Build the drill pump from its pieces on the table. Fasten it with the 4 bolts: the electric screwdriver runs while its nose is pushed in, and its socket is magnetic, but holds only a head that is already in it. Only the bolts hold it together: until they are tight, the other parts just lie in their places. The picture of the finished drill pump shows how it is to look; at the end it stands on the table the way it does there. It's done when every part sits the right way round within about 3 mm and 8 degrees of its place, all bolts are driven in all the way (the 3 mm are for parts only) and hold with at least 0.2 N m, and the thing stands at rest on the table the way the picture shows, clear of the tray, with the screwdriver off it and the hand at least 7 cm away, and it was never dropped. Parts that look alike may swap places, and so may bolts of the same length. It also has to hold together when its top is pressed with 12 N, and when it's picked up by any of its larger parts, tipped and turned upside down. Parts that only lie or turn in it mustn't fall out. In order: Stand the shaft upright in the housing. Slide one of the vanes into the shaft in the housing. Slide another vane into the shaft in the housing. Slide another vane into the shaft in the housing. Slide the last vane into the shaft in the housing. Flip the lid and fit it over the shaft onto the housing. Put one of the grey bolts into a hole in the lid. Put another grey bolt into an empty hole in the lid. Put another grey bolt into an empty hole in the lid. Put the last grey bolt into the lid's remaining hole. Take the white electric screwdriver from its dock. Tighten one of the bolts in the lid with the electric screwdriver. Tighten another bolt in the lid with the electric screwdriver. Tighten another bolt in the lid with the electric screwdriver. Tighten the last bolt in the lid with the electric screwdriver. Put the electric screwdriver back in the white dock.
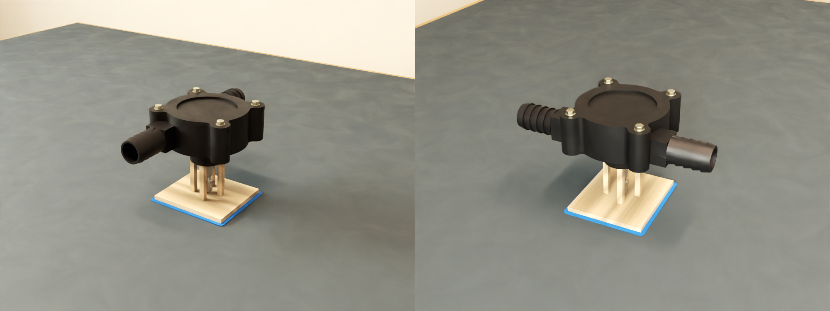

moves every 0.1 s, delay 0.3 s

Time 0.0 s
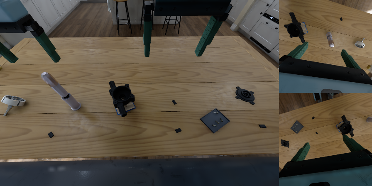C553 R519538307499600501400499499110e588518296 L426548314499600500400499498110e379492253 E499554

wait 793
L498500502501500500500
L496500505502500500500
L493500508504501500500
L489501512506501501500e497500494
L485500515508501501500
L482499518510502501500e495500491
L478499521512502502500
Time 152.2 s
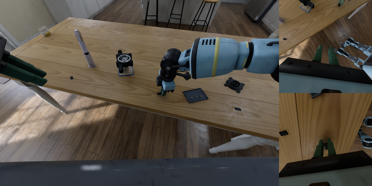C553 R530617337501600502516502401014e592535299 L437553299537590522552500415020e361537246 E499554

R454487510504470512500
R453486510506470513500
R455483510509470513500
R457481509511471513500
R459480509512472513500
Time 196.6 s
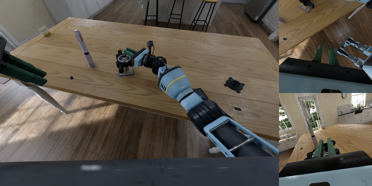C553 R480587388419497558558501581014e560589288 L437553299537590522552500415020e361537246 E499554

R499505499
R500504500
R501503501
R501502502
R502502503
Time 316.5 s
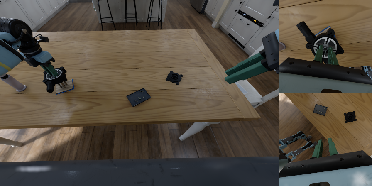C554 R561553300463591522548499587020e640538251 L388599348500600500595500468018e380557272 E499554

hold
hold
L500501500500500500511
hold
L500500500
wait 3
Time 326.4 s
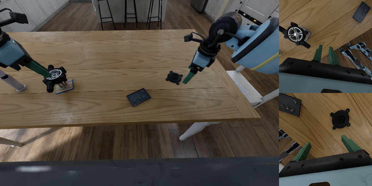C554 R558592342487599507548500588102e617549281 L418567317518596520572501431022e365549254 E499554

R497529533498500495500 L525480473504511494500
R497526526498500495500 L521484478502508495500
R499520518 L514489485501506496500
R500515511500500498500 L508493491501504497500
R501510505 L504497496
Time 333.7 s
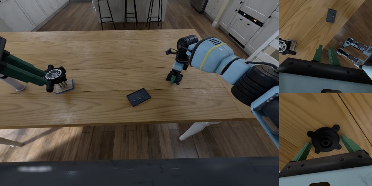C554 R556621366501600500549499587102e585558296 L436553297537590522552500415022e362545250 E499554

R500500500500500500490
R500500500500500500490
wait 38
R500499500 L501499501500501499540
R499496500 L503499503500501496540
R497492500501499501500 L507499507499502492540
R492487499504498503500 L511499511498503486540
R484482496508496506500 L516498515498503480540
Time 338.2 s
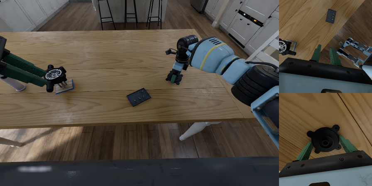C554 R556621366501600500549499587088e585558296 L437552298539589522551498414044e362545249 E499554

R475479493513493510500 L519496518497503475529e500512496
R466478490516489513500 L521496520496503473500
R459477487519487516500 L521498521495501472500
R454477485520485519500 L521502521494500472500
R452475485519483521500 L521508521493499473500
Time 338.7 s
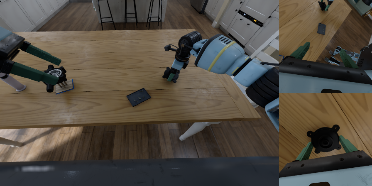C554 R545611363486597519540488591088e598558291 L446551307571569514541475412101e363552249 E499554

R452474485518482521500 L520515523492497475500
R453474484517480521500e510513489 L519522525491495476500
R454473482517479521500 L518526524490494476500
R453473480516478522500 L517526522490493478500
R453474479514477522500 L515523520491493482500
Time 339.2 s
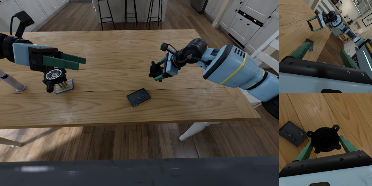C554 R522599356448576537520469593088e607563285 L456556318594532510526449418101e367565250 E499554

R455474479513477522500 L515518516492495487500
R456473479513476522500 L514513512495496491500
R456473477512475522500 L511508507497498496500
R459474477510475521500 L508503503499499499500
R464477479509477519500 L505501502
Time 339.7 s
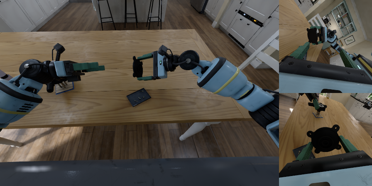C554 R497585345410538522499448585088e604574282 L465568329598500518513429430101e377584251 E499554

R472482482507481515500 L504501500
R481487487504487510500 L502500500500500500500
R489492492503493505500
R495496497502497502500
hold
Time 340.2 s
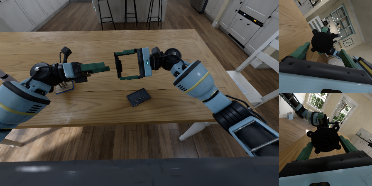C554 R477572333401503484486432572088e579587285 L469570330598498520512428432101e380587253 E499554

hold
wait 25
L501500500
L504501501
L507501502
L509501503
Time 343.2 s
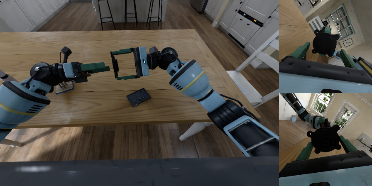C554 R475571332402502481485431570088e578587285 L468570330598498520512428432101e380587253 E499554

L510501503
L510501502501500500500
L508501501
L506500501
L504500501
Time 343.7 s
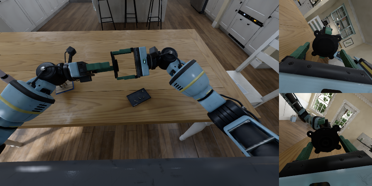C554 R475571332402502481485431570088e578587285 L473570332598498519512429431101e382588255 E499554

L502500501
hold
hold
hold
hold
hold
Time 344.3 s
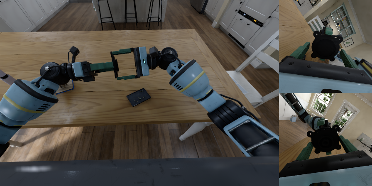C554 R475571332402502481485431570088e578587285 L475570332598498520512429431101e383588256 E499554

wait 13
L501500500500500500460
L501500500500500500460
L500500500500500500460
L500500500500500500490
L500500500500500500490
L500500500500500500490
hold
hold
hold
hold
hold
hold
hold
hold
hold
hold
R500500500500500500514
hold
hold
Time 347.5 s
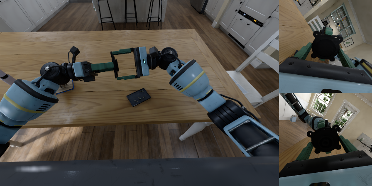C554 R475571332402502481485431570088e578587285 L476571332598498520512429431088e383588256 E499554

hold
R501500500
R503500500
R506500500
R510499501
R512499502
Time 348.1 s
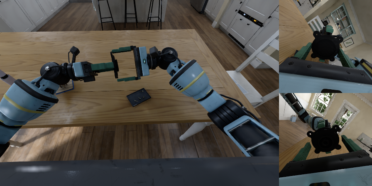C554 R476571333402502481485430570102e578587285 L475571332598498520512429431088e383588256 E499554

R512499503
R510499502
R507499501
R504500501
hold
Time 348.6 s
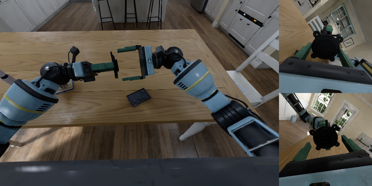C554 R481571333402502481485431570102e581587285 L475571332598498520512429431088e383588256 E499554

hold
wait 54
R501500500 L499499500
R504499500499501499500 L495500501501501502500
R508497499499502498500 L489500502502503505500
R516493498498506496500 L479500504503507509500
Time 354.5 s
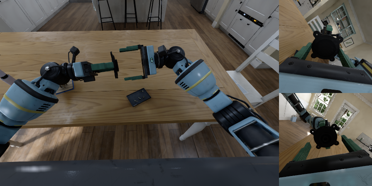C554 R483571334402502481485431570102e582587284 L475570332598498520512429431088e383588256 E499554

R525489496495511493500 L470501505505509514500
R532485492493516489500 L461501506506511519500
R536481488491519487500 L455502507506512522500
R539478485490520486500 L452501508506511524500
R540478484489520486500 L452501509506510525500
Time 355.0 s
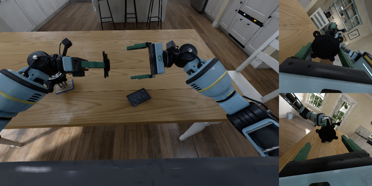C554 R492567332401510494489436576102e593585282 L464571334599514509516436425088e381582259 E499554

R541478483487520485500 L451502510505509526500
R543480482486520485500 L450505510504508527500
R544484480485520485500e530456477 L449511510504507527500
R545490478483519484500 L449516509503506527500
R547496477482519484500 L449519510503505528500
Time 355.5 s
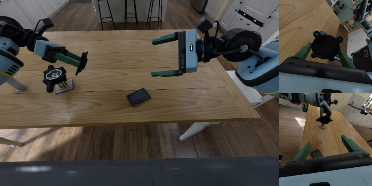C554 R516554323413541528508456589102e626557270 L435572339579561494527456414088e379561270 E499554

R548501476481519484500 L449521511502504528500
R549503475480518484500 L449521511501503528500
R548505475479516485500 L450520511501502528500
R543505477480514488500 L455519510501501526500
R537503480483511490500 L463518509501500522500
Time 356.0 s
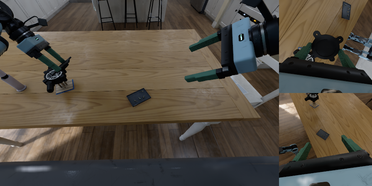C554 R540552311440571537530478593102e635543260 L409581344544589491536474411088e380552274 E499554

R527502485487507493500 L475516507501500516500
R516501490491504495500 L485512505501500510500
R508501495 L492509503500500505500
R502500499498500499500 L497505501
R500500500
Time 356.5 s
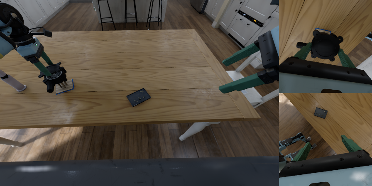C554 R560553301462589524548497588102e640538252 L389590348506599491542490410088e383548276 E499554

L501501500
hold
hold
hold
hold
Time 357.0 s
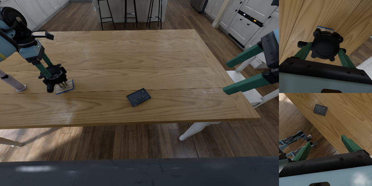C554 R561553300464591521548499587102e640538252 L388592348504600491543490410088e383548277 E499554

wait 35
L501501500
L501502500
L500503500
L500503500500500501500
L500503500
L500502500
L500502500
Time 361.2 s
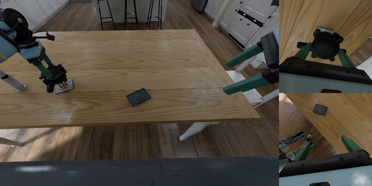C554 R561553300464591521548499588102e640538252 L388593348503600491543491410088e383549277 E499554

L500502500
L500503500
hold
L500501500
hold
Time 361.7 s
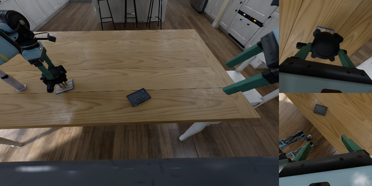C554 R561553300464591521548499588102e640538252 L388594348503600491543491410088e383550277 E499554

hold
L500500501
L499500501
hold
hold
L500501500501500500500
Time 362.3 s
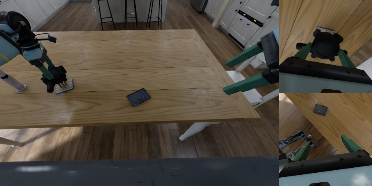C554 R561553300464591521548499587102e640538252 L388595349503600491543491410088e383550277 E499554

L500502500503500501500
L500503499504500502500
L500502499504500502500
L500502499503500501500
L500502500502500501500
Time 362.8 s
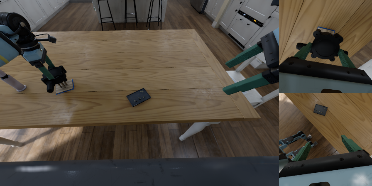C554 R561553300464591521548499588102e640538252 L388595349502600494543494410088e382550276 E499554

L500503500502500501500
hold
L499502500
L500503500
hold
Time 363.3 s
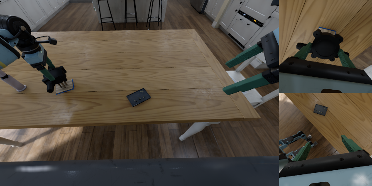C554 R561553300464591521548499587102e640538252 L388596348500600499543500410088e379551273 E499554

hold
hold
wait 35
L499503500500500500516
hold
hold
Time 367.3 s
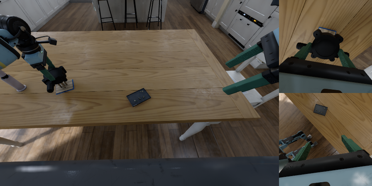C554 R561553300464591521548499588102e640538253 L388597348500600499543500410088e379551273 E499554

hold
L501499500
L500498500
L500496500
L499493500
L500491500
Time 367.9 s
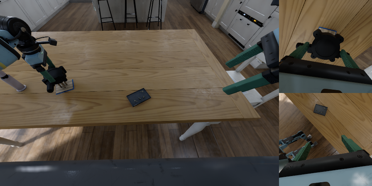C554 R561553300464591521548499587102e640538252 L388597348500600499543500410104e379552273 E499554

L500490500
L500491500
L500493500
L500495500
hold
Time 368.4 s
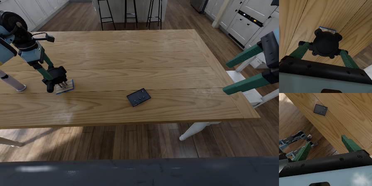C554 R561553300464591521548499588102e640538252 L388593348500600500543500410104e379550273 E499554

hold
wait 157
L502499500500499501500
L507496499500496502500
L513492498500492502460
L520487497499486504460
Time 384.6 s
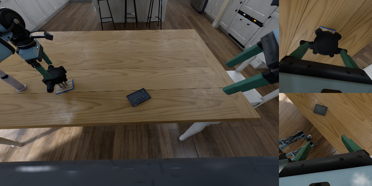C554 R561553300464591521548499588102e640538252 L388591348500600499543500410104e379549273 E499554

L528482495498480506460e509489509
L537479494498475507460e511481512
Re501498498 L542480492499471508460e513475513
L544485489499469508462e516475513
L546488489500468507500e518474513
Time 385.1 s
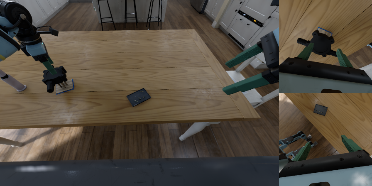C554 R561553300464591521548499588102e640538253 L399584347492600497565503424063e383544277 E499554

Re500502500 L547495488500468506500e521476513
L548499488501468505500e522478512
Re501497498 L549502490503468504500e523480512
L548514489502469503500
L547516488503470503500
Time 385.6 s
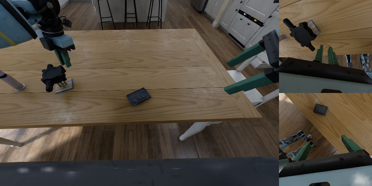C554 R564554298464591521549499587102e642539249 L425579341482598489593513466017e393535282 E499554

L546516488505470503500e520503510
Re500500499 L545520488505471502500
L545522489505471502500
L543526489505472502500
L542525490507472502500
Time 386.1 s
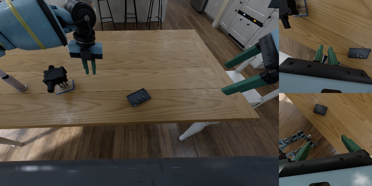C554 R561554300464591521548499588102e640538252 L450586335483598486593520531017e405531290 E499554

L540525490507473503500
L540527489507473503500
L539529488507473502500
L536530488507474502500e526511507
Re501500500 L532528490506477503500
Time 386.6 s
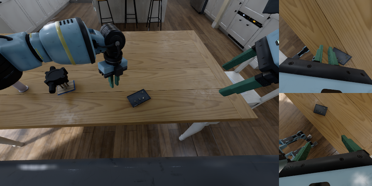C554 R561556301464591521549499587102e639540253 L471600331485598489567518571017e415538296 E499554

L527523493504482503500
L519516496503488501500
L510514497502492501500
L504508499
L501504499
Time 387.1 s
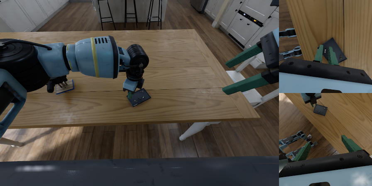C554 R561553300464591521548499587102e640537252 L490613324484598493529511595017e430542297 E499554

hold
hold
hold
hold
hold
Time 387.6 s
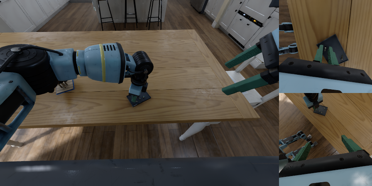C554 R561554300464591521548499588102e640538252 L493617323483598494522510597017e433545298 E499554

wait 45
L500501500
hold
L500502500500499500500
L500503500500498500500
L500504500500497500500
L500505500500497500500
L500505500500498500500
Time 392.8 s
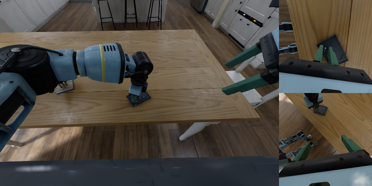C554 R561554300464591521548499588102e640538252 L493618323483598494521510597017e433545298 E499554

L500504500500499500500
L500504500500499500500
L499505499
L499504499
L499503500
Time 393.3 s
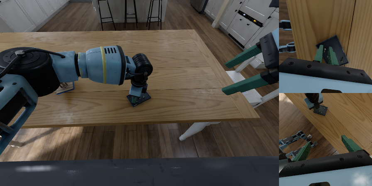C554 R561554300464591521548499588102e640538252 L493621323484598493517510598017e433547297 E499554

L499503500
hold
L500500500
hold
hold
hold
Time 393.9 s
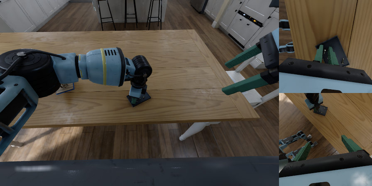C554 R561554300464591521548499588102e640538252 L493622323484598493517510598017e433548298 E499554

hold
hold
hold
hold
hold
hold
hold
hold
hold
hold
hold
hold
hold
hold
hold
hold
hold
hold
hold
hold
hold
hold
hold
hold
hold
hold
hold
hold
hold
L500500500500500500483
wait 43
L500497501
L499494502
L496489507502503498500
L493486513504506496500
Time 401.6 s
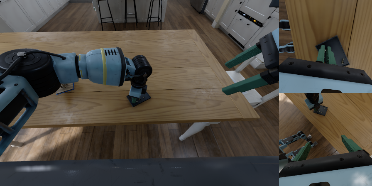C554 R561554300464591521548499588102e640538252 L493622323484598493517510598008e433548297 E499554

L488484523507509493500
L483485532510513491500
L478486538511517490500
L475486540512519489500
L473486540514520490500
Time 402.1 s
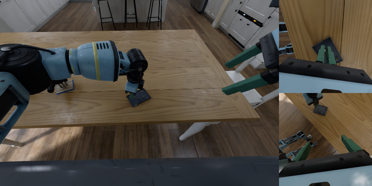C554 R561554300464591521548499588102e640538252 L488615331491600503528500596008e424543297 E499554

L471486538515520491500
L469484535515519492500
L465483533515519493500
L463483530516519495500
L462484527516518496500e468501482
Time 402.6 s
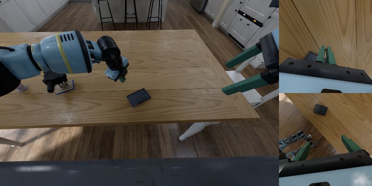C554 R561554300464591521548499588102e640538252 L474607352515595526558470576008e404543290 E499554

L462484523517516497500
L461483520518515498500
L460483517518514498500
L459485514518513499500
L459487511518512501500
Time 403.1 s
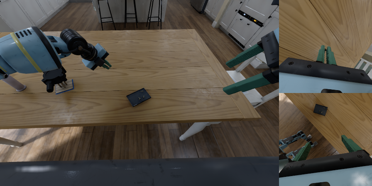C554 R561553300464591521548499587102e640538252 L455598366533584543573449544008e390543282 E499554

L460488508518511502500
L460489505518509502500
L460489503519508503500e483507477
L458491500520508504500
L456492497520507504500
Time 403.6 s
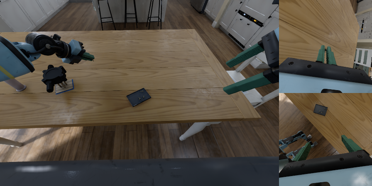C554 R561553300464591521548499587102e640537252 L433590373545566560580440506008e376548270 E499554

L456497492520506506500
L457495489522505507500
L458497486522504507500
L459499485522503507500
L461501482521502508500
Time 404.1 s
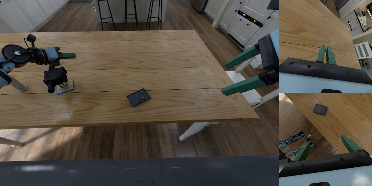C554 R561555300464591521548499588102e640538252 L407586371550543575583453471008e366558253 E499554

L464502480520501509500
L467503478520500509500
L471505478518500509500
L476507481515501507500
L483508487511501505500
